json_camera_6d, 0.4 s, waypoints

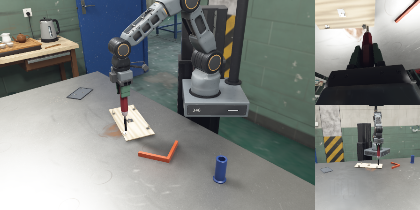R -142 -53 1151, 2 88 47, 52 40 -76, 28. Base. Camera 1477, -2 -88 -47
{"arm": {"position": [-0.142, -0.053, 1.151], "rotation": [0.856, -0.260, 0.447, 0.517, 0.398, -0.758], "gripper": 0.028}, "base": [0.000, 0.000, 0.000]}

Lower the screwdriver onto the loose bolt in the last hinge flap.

{"arm": {"position": [-0.142, -0.054, 1.153], "rotation": [0.856, -0.258, 0.448, 0.517, 0.397, -0.759], "gripper": 0.000}, "base": [0.000, 0.000, 0.000]}
